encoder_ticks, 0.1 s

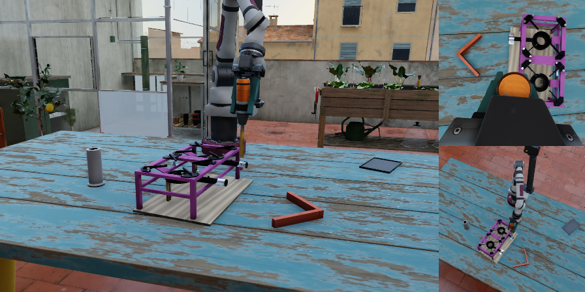R joints -29 13 111 -37 44 44, 405 150 226, 43 -7 -90, -15 -99 0, 35. Camera 1343 339 364, -94 -25 -24, -26 97 1
1719,2191,3314,1625,2551,2547,35

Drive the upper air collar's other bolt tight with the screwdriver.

1715,2224,3270,1576,2604,2629,25
